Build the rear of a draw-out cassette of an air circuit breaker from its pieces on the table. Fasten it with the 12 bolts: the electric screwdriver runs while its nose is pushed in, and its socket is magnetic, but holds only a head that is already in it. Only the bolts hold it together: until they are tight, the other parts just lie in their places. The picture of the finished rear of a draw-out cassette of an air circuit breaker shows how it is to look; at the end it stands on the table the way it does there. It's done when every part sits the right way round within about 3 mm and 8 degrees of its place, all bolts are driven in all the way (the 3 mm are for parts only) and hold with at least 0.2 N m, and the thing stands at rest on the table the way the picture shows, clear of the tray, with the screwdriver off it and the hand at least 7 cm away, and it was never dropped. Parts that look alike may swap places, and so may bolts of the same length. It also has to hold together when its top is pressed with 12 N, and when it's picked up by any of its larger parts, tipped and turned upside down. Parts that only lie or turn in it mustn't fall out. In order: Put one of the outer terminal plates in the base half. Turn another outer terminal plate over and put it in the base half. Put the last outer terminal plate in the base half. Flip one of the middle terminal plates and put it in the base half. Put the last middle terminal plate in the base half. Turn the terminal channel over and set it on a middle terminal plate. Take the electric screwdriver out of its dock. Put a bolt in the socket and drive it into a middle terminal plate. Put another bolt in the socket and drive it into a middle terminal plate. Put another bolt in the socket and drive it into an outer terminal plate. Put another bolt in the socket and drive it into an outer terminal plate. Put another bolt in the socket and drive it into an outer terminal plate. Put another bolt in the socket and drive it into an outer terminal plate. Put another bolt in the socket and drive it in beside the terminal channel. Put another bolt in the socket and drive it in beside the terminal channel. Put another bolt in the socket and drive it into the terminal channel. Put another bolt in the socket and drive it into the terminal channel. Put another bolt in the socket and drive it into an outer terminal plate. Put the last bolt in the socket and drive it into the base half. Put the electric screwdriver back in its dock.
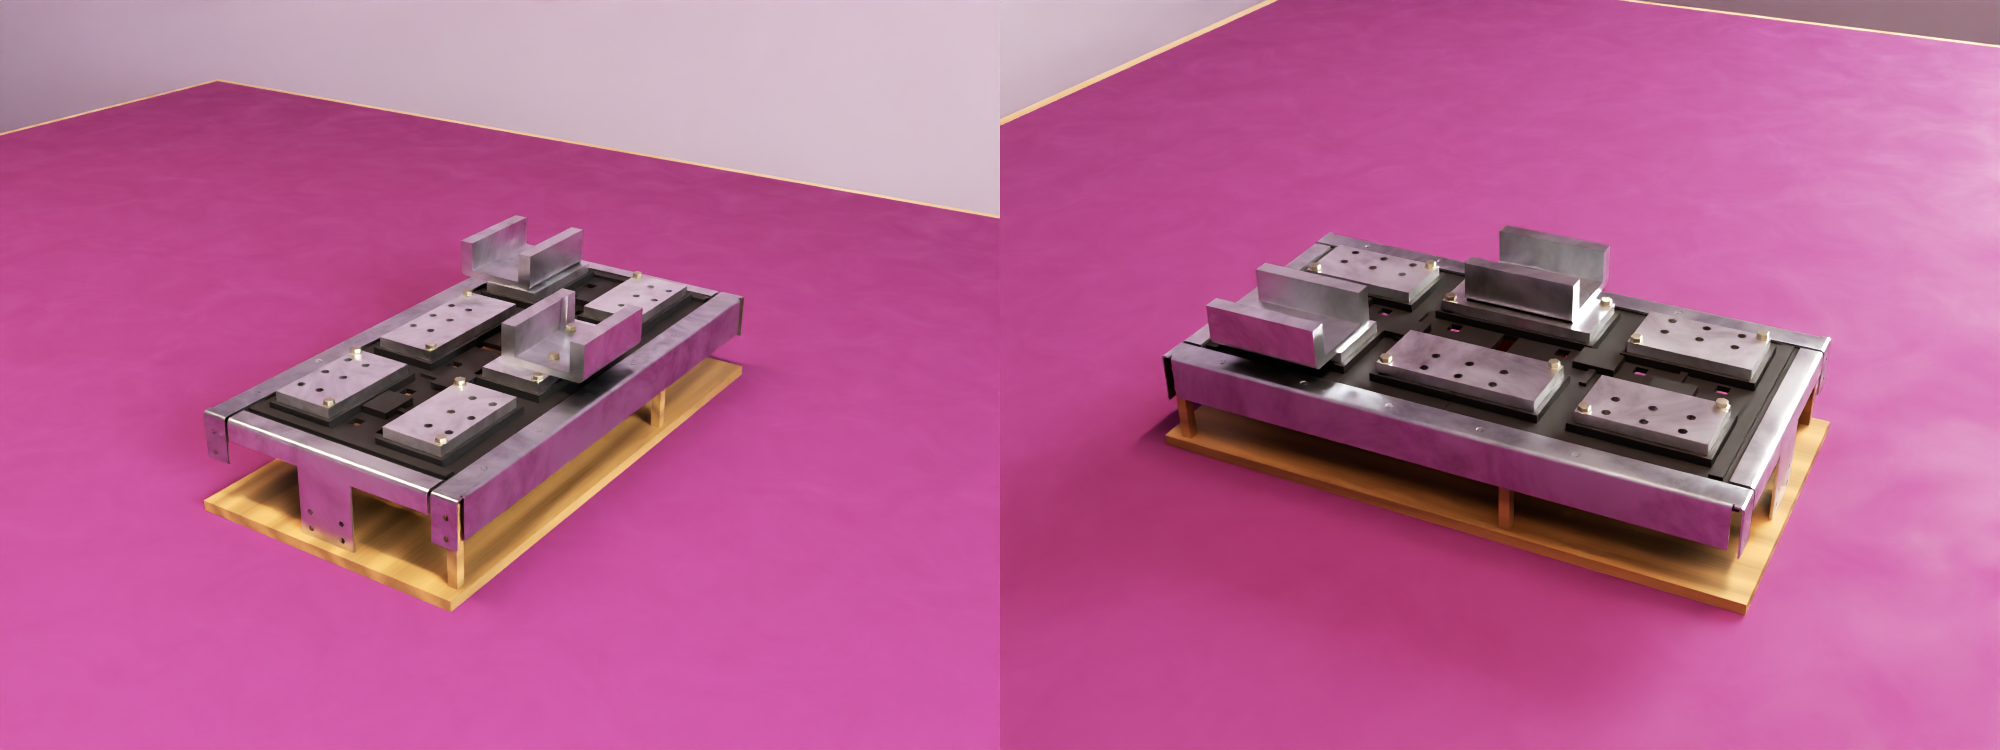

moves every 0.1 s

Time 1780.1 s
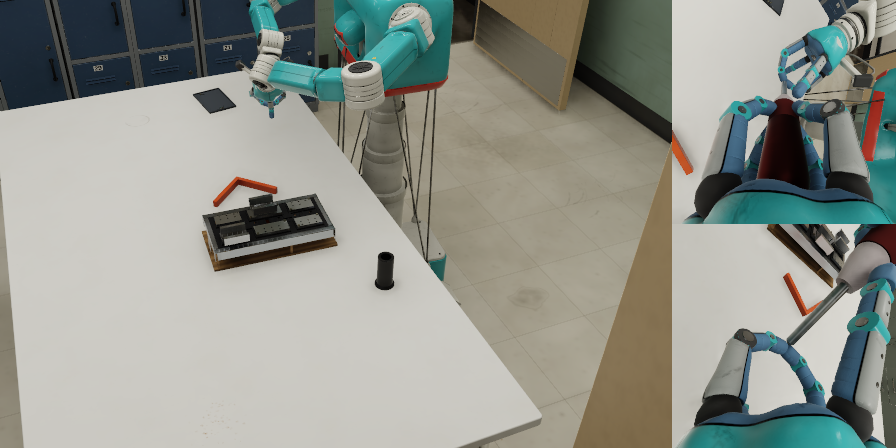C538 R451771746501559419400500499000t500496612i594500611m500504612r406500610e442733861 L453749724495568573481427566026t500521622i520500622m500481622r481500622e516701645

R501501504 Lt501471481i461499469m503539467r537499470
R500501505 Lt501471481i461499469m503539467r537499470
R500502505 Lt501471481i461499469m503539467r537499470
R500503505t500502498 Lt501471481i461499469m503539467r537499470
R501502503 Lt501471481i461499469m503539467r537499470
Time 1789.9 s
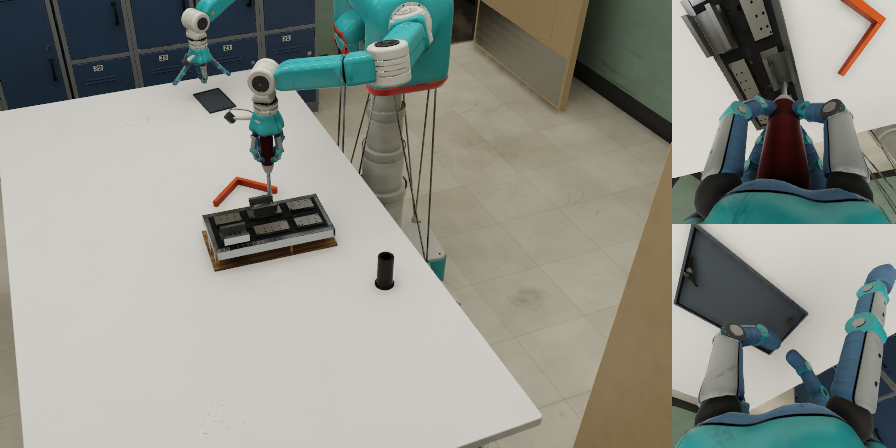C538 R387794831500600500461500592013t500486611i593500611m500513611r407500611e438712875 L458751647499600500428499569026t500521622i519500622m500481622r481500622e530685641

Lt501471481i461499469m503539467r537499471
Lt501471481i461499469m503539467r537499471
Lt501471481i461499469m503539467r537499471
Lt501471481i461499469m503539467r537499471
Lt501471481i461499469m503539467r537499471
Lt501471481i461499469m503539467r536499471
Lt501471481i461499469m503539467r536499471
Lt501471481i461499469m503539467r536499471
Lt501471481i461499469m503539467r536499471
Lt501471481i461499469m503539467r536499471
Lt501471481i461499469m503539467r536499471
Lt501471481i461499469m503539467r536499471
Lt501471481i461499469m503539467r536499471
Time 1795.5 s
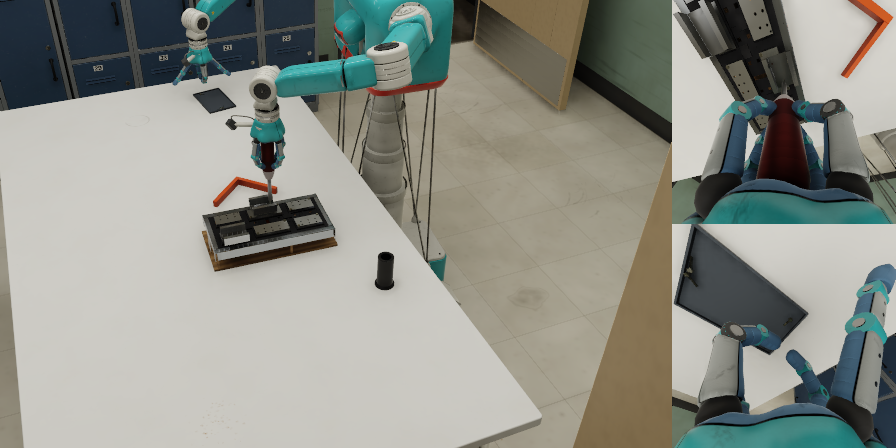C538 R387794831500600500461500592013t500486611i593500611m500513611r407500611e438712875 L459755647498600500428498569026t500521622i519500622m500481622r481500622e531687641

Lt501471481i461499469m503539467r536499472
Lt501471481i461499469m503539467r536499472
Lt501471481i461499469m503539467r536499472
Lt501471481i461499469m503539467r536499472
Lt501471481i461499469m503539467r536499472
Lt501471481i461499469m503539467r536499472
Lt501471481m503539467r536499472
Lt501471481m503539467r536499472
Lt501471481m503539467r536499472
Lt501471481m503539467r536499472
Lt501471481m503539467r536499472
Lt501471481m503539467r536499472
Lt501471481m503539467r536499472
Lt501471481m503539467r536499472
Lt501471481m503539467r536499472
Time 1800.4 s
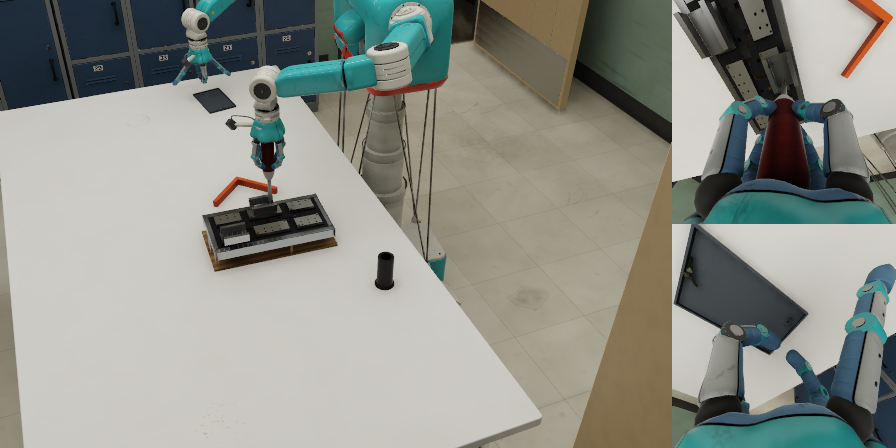C538 R387794831500600500461500592013t500486611i593500611m500513611r407500611e438712875 L459755647498600500428498569026t500521622i519500622m500481622r481500622e531687641

Lt501471481m503539467
Lt501471481m503539467
L501498501t501471481m503539467
L501499501t501471481m503539467
L500500501499500500500t501471481m503539467
L500500501t501471481m503539467
L501500500t501471481m503539467
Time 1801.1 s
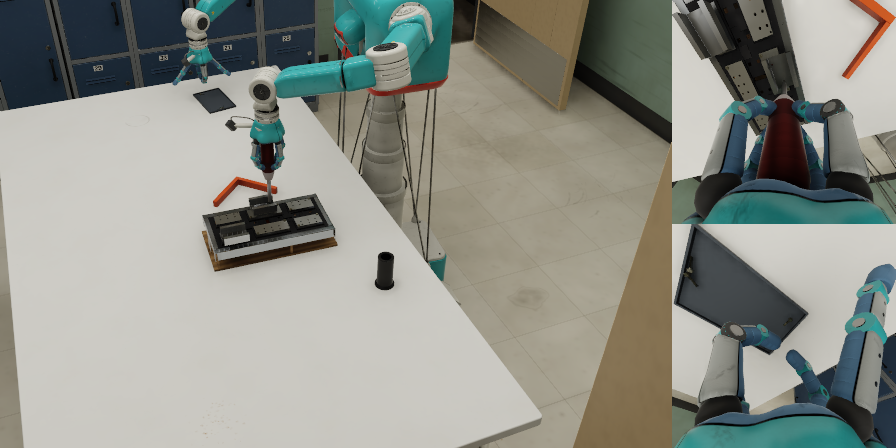C538 R387794831500600500461500592013t500486611i593500611m500513611r407500611e438712875 L458756647498600500428499569026t500521622i519500622m500481622r481500622e530687641

L501500500t501471481m503539466
L501500500t501471481m503539466
L501501500t501471481m503539466
L501501500t501471481m503539467
L501500501t501471481m503539467
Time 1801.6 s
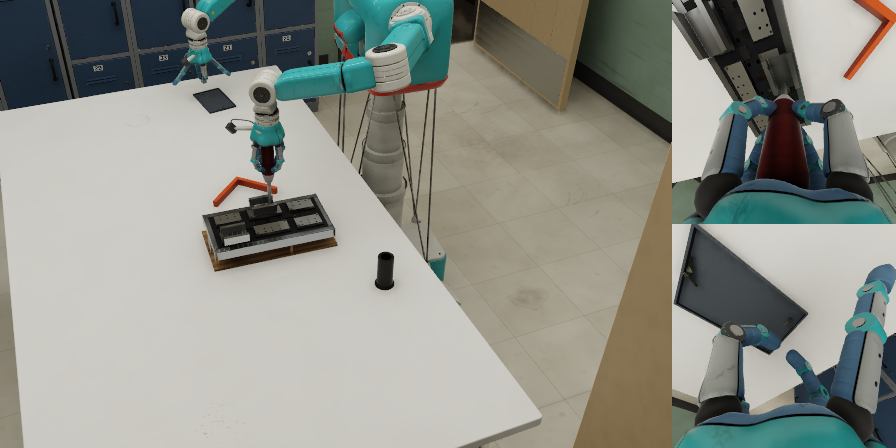C538 R387794831500600500461500592013t500486611i593500611m500513611r407500611e438712875 L458758647498600500428499569026t500521622i519500622m500481622r481500622e530688641

L501499501t501471481m503539467e499497501
L501499501t501471481m503539467
Lt501471481m503539467
Lt501471481m503539467
Lt501471481m503539467
Lt501471481m503539467
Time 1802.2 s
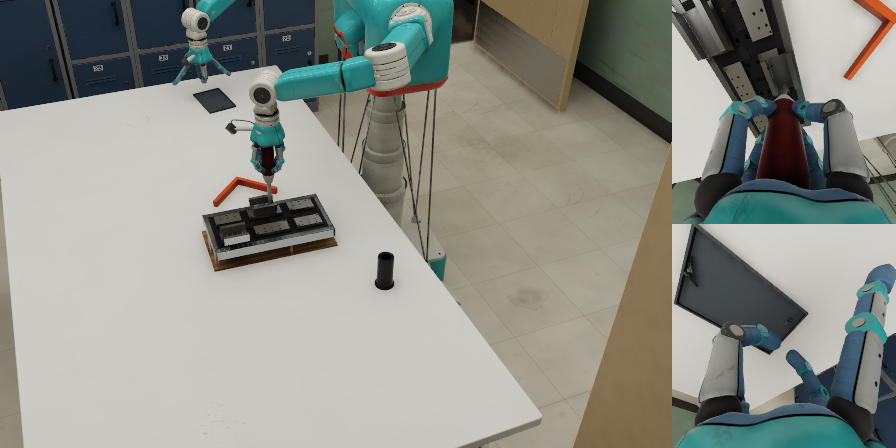C538 R387794831500600500461500592013t500486611i593500611m500513611r407500611e438713875 L458759647498600499428499569026t500521622i519500622m500481622r481500622e530687641

Lt501471481m503539467
Lt501471481m503539467
Lt501471481m503539467
L501499500t501471481m503539467
L501502500t501471481m503539467
L501504500t501471481m503539467
L501504500t501471481m503539467
Lt501471481m503539467
Lt501471481m503539467
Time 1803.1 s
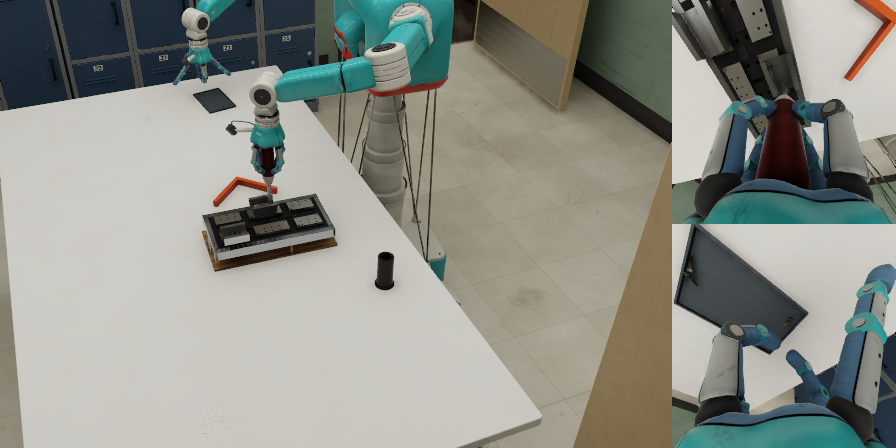C538 R387794831500600500461500592013t500486611i593500611m500513611r407500611e438713875 L458760647498600499428499569026t500521622i519500622m500481622r481500622e529688641

Lt501471481m503539467r536500473
Lt501471481m503539467
Lt501471481m503539467
L501503500t501471481m503539467e500507499
L501504500t501471481m503539467
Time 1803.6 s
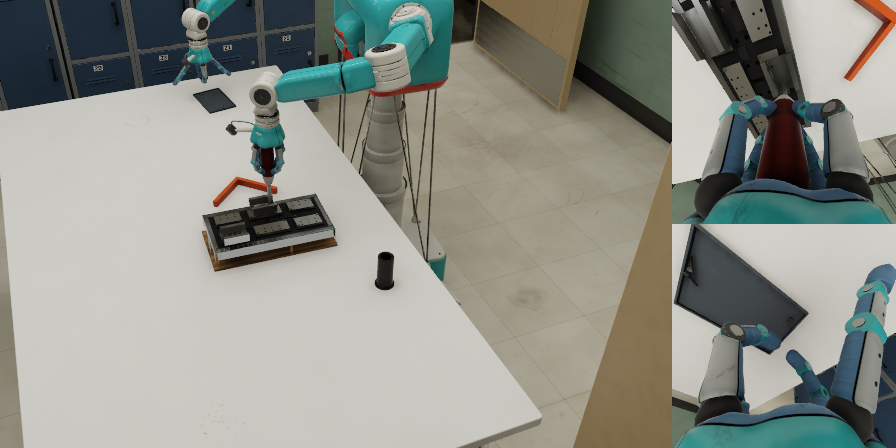C538 R387794831500600500461500592013t500486611i593500611m500513611r407500611e438713875 L458760647498600499428499569026t500521622i519500622m500481622r481500622e530689641

L502505500t501471481m503539467
Lt501471481m503539467
L501505500t501471481m503539467
Lt501471481m503539467
L502505500t501471481m503539468
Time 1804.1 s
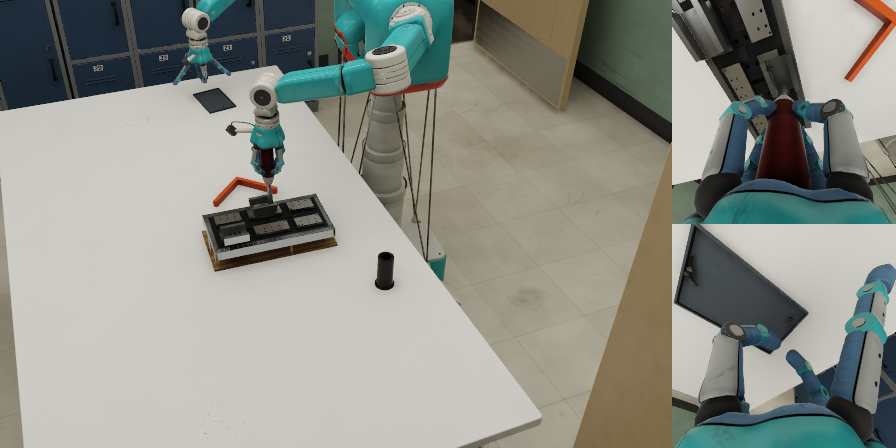C538 R387794831500600500461500592013t500486611i593500611m500513611r407500611e438713875 L458760647498600499428499569026t500521622i519500622m500481622r481500622e530689641

L502506500t501471481m503539468
Lt501471481m503539468
Lt501471481m503539468
Lt501471481m503539468
Lt501471481m503539468
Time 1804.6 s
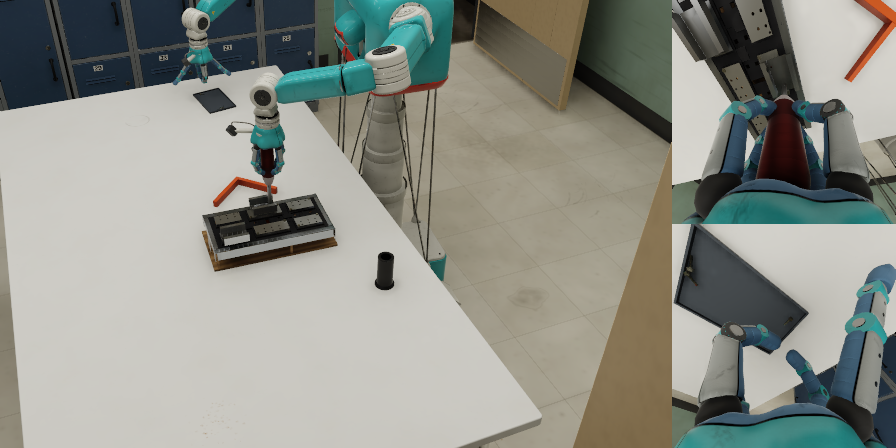C538 R387794831500600500461500592013t500486611i593500611m500513611r407500611e438713875 L458760647497600499427499569026t500521622i519500622m500481622r481500622e530690641

L502506499t501471481m503539468
Lt501471481m503539468
Lt501471481m503539468
Lt501471481m503539468
Lt501471481i461500468m503539468
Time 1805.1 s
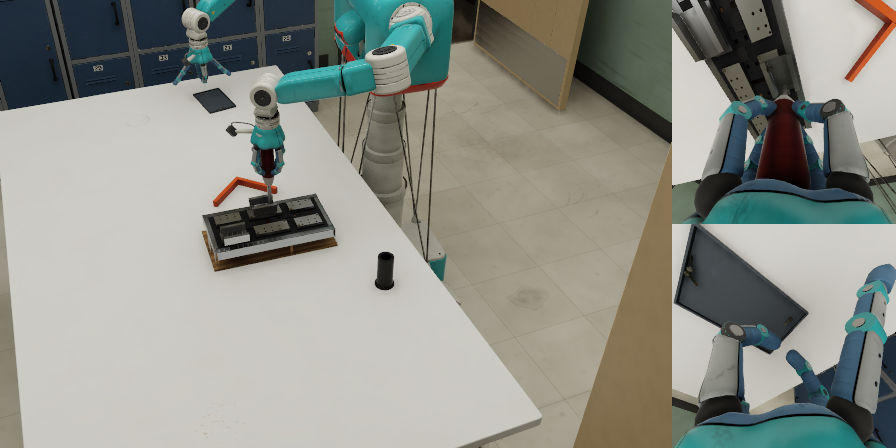C538 R387794831500600500461500592013t500486611i593500611m500513611r407500611e438713875 L458760647497600499428499569026t500521622i519500622m500481622r481500622e530690641

L502506500t501471481m503539468
Lt501471481m503539468
Lt501471481m503539468
Lt501471481m503539468
Lt501471481m503539468
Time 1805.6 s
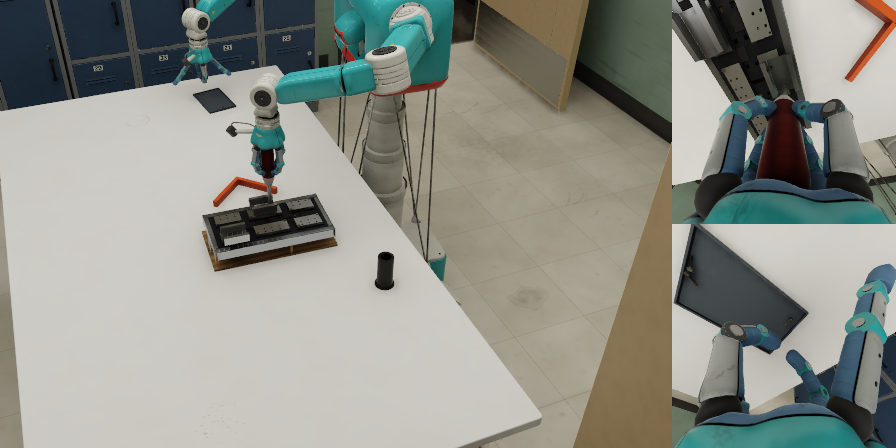C538 R387793831500600500461500592013t500486611i593500611m500513611r407500611e438713875 L458761647497600499427499569026t500521622i519500622m500481622r481500622e530690641

L502506500t501471481m503539468
Lt501471481m503539468
Lt501471481m503539468
Lt501471481m503539468
L501506499t501471481m503539468
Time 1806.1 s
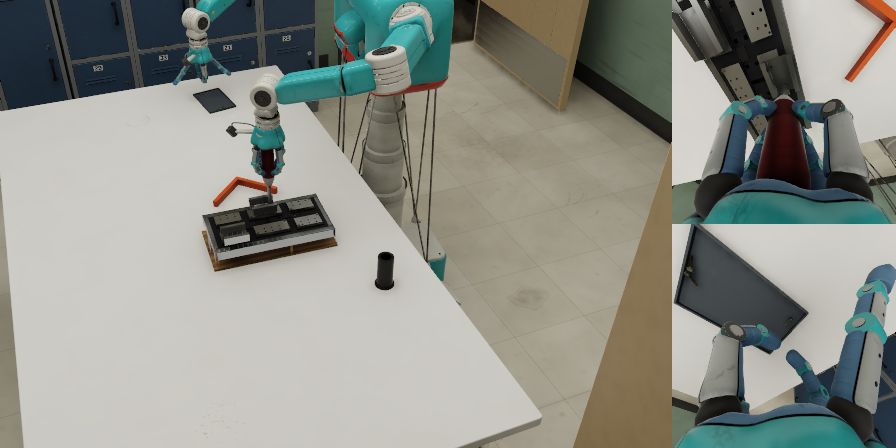C538 R387793831500600500461500592013t500486611i593500611m500513611r407500611e438713875 L458761647497600499427499569026t500521622i519500622m500481622r481500622e530690641

Lt501471481m503539468
L502506500t501471481m503539468
Lt501471481m503539468
Lt501471481m503539468
Lt501471481m503539468
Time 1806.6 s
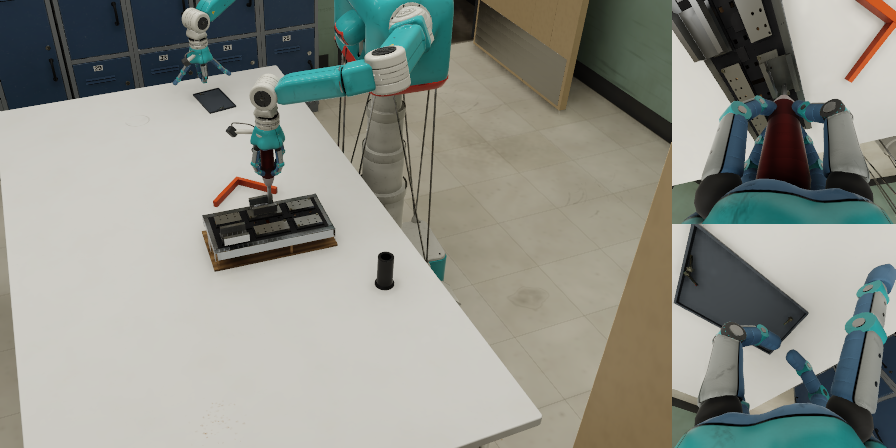C538 R387793831500600500461500592013t500486611i593500611m500513611r407500611e438713875 L458761647497600499428499569026t500521622i519500622m500481622r481500622e529690641

Lt501471481m503539468
Lt501471481m504539468
L502506499t501471481m504539468
Lt501471481m504538468
Lt501471481m504538468
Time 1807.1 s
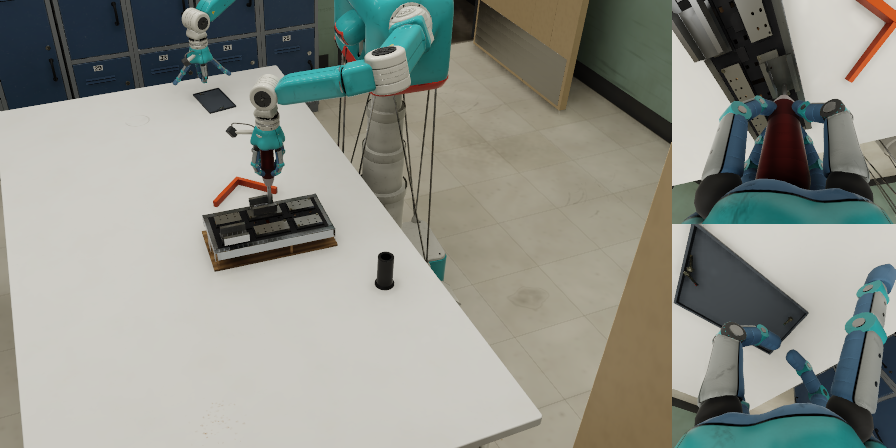C538 R387793831500600500461500592013t500486611i593500611m500513611r407500611e438713875 L458761647497600499427499569026t500521622i519500622m500481622r481500622e529690641

Lt501471481m504538468
L502506500t501471481i461500469m504538469
Lt501471481m504538469
Lt501471481m504538469
Lt501471481m504538469
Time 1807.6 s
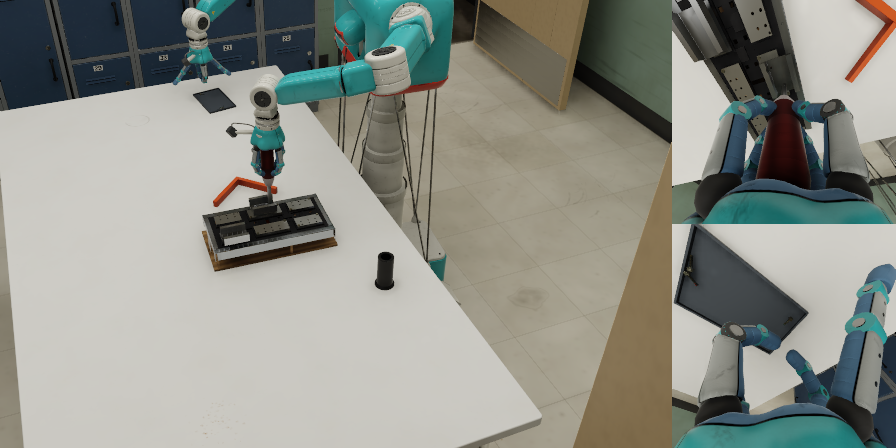C538 R387793831500600500461500592013t500486611i593500611m500513611r407500611e438713875 L458761647497600499427499569026t500521622i519500622m500481622r481500621e529690641

Lt501471481m504538469
Lt501471481m504538469
R500500499 Lt501471481m504538469
R500502499 Lt501471481m504538469
R500507499501499501500 Lt501471481m504538469
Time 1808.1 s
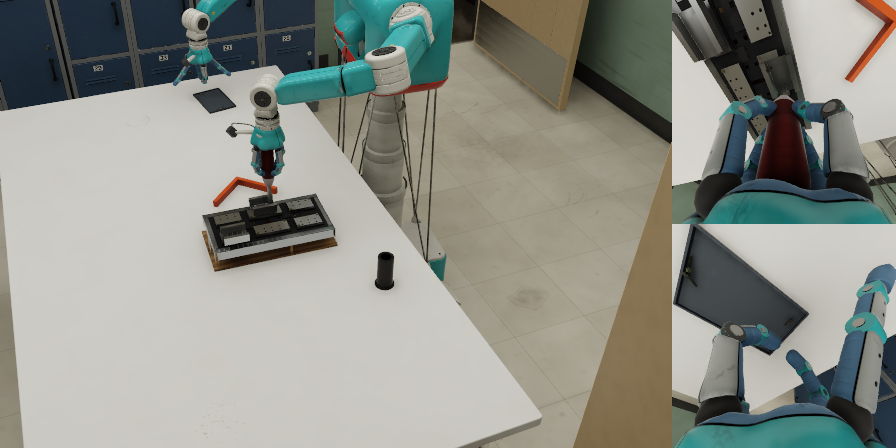C538 R387794831500600500461500592013t500486611i593500611m500513611r407500611e438713875 L458761647497600499428499569026t500521622i519500622m500481622r481500621e530690641

R499511499502498501500 Lt501471481m504538469
R499514498502498501500 Lt501471481m504538469
R499515498502498501500 Lt501471481m504538469
R500514499502498501500 Lt501471481m504538469
R500512500502499501500 Lt501471481m504538469
